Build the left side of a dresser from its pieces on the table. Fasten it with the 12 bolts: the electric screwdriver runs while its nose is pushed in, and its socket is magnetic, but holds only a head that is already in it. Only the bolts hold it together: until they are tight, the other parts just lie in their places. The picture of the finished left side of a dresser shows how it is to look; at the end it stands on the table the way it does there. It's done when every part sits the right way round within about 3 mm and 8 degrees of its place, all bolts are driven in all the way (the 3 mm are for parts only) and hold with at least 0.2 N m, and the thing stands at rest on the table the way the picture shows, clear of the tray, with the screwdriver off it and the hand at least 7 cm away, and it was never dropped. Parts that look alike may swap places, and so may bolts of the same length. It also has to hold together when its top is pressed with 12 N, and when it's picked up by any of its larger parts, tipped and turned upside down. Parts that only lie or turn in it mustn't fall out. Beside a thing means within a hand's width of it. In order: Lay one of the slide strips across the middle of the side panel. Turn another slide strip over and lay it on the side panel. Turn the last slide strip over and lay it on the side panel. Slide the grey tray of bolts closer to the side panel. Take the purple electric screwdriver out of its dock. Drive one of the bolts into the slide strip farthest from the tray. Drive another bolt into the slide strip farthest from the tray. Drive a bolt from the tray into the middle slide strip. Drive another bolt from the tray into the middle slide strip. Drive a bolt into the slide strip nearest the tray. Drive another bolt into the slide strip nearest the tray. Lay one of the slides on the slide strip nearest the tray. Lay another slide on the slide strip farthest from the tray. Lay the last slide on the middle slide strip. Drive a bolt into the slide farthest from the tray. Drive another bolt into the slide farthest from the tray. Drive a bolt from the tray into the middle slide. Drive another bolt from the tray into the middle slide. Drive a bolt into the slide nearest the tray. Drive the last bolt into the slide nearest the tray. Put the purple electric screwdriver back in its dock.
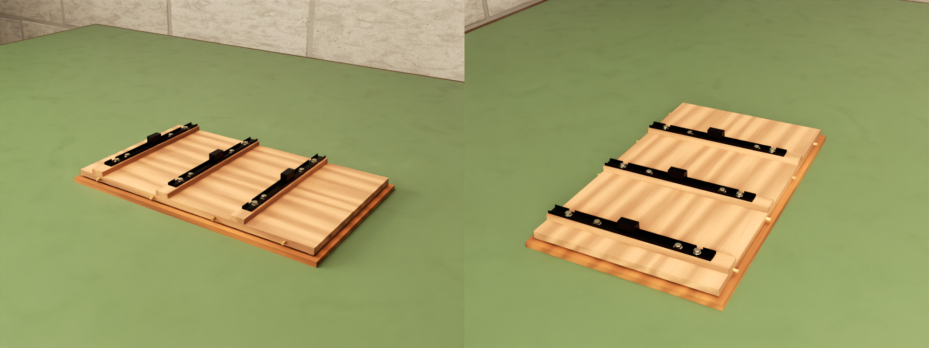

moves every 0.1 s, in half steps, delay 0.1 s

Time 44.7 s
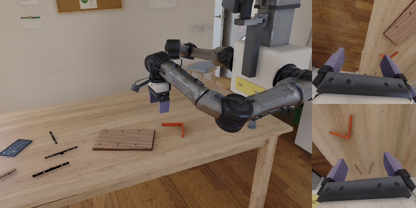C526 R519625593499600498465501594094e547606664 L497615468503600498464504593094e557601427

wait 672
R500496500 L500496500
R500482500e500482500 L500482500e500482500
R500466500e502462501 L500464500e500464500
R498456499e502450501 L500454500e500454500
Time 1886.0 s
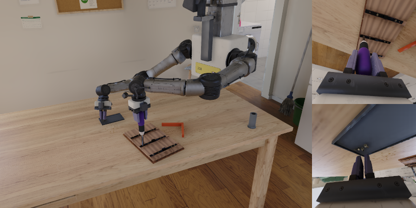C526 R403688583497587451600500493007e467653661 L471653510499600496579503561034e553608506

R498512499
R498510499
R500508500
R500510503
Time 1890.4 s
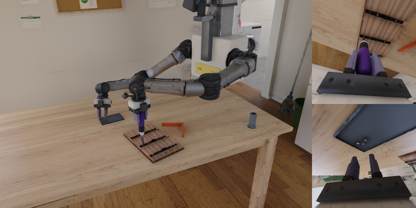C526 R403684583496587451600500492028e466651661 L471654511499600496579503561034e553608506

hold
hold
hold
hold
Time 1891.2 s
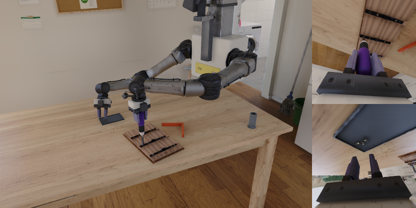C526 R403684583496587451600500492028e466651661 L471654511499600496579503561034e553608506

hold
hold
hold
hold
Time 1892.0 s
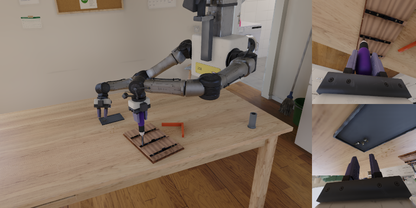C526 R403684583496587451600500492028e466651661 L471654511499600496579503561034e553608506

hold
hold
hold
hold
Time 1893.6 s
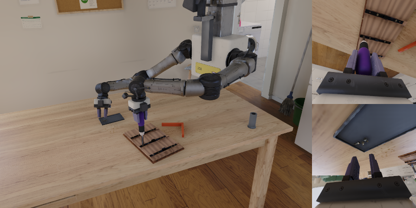C526 R403684583496587451600500492028e466651661 L471654511499600496579503561034e553608506

hold
hold
hold
hold
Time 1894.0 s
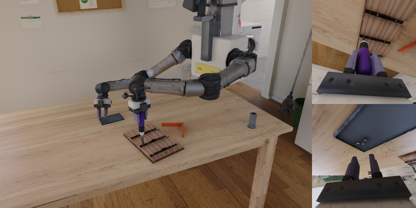C526 R403684583496587451600500492028e466651661 L471654511499600496579503561034e553608506

hold
hold
hold
hold
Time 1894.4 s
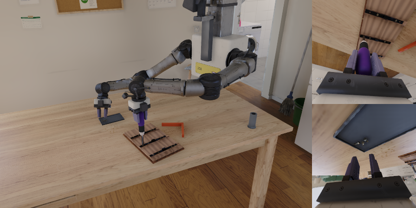C526 R403684583496587451600500492028e466651661 L471654511499600496579503561034e553608506

hold
hold
hold
hold
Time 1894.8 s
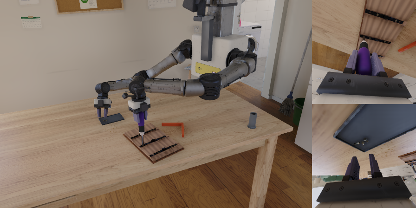C526 R403684583496587451600500492028e466651661 L471654511499600496579503561034e553608506

hold
hold
hold
hold
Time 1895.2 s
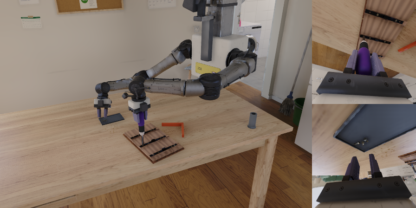C526 R403684583496587451600500492028e466651661 L471654511499600496579503561034e553608506

hold
hold
hold
hold
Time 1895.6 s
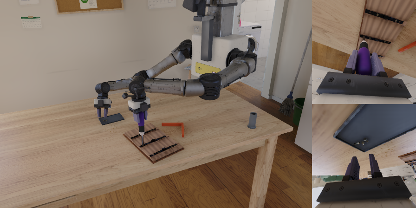C526 R403684583496587451600500492028e466651661 L471654511499600496579503561034e553608506

hold
hold
hold
L501510498
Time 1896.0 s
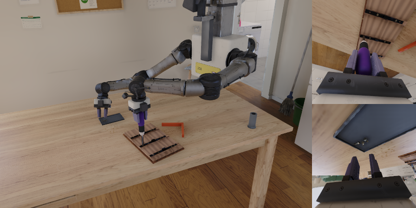C526 R403684583496587451600500492028e466651661 L471654511499600496579503561034e553608506

hold
hold
hold
hold
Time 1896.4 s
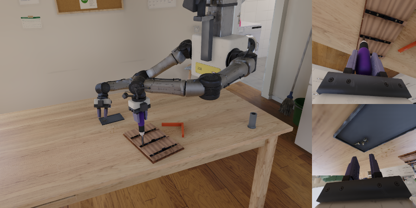C526 R403684583496587451600500492028e466651661 L471654510499600496579503561034e553608506

hold
hold
hold
hold
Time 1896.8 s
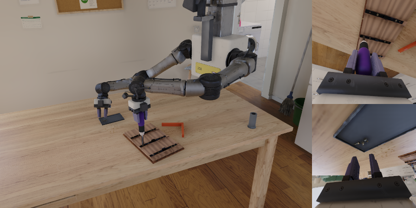C526 R403684583496587451600500492028e466651661 L471654510499600496579503561034e553608506

hold
hold
hold
hold
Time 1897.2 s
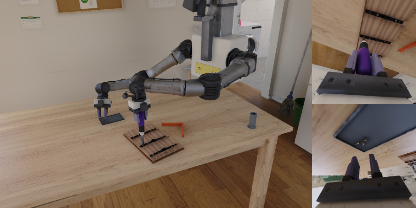C526 R403684583496587451600500492028e466651661 L471654510499600496579503561034e553608506

hold
hold
hold
hold
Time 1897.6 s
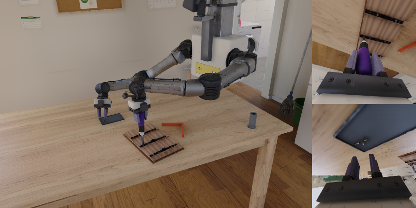C526 R403684583496587451600500492028e466651661 L471654510499600496579503561034e553608506

hold
hold
hold
hold
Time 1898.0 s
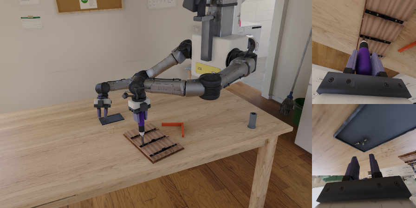C526 R403684583496587451600500492028e466651661 L471654510499600496579503561034e553608506

hold
hold
hold
hold
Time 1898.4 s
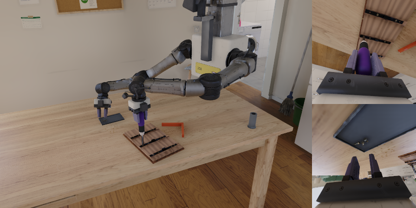C526 R403684583496587451600500492028e466651661 L471654510499600496579503561034e553608506

hold
hold
R502500501496502499500
R502502501490504500500
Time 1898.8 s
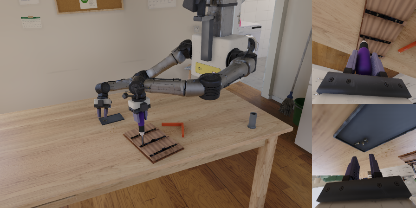C526 R403683583496587450600500492028e466652662 L471654510499600496579503561034e553608506

R503506502486504502500
R503508502483504502500
R503506502483506502500
R502504504486506502500
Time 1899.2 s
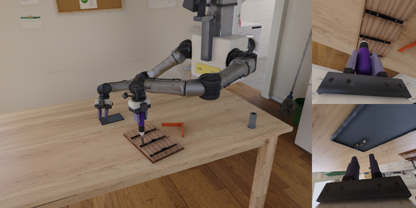C526 R404684583493580441599500488028e469656665 L471654510498600496579503561034e553608506

R502502501490504500500
R502502501
hold
hold
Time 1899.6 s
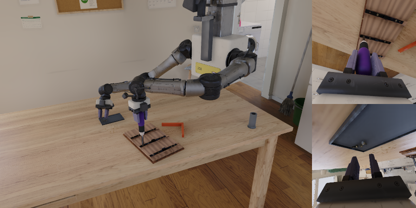C526 R404685583492578437599499487028e470658667 L471654510499600496579503561034e553608506

hold
hold
hold
hold
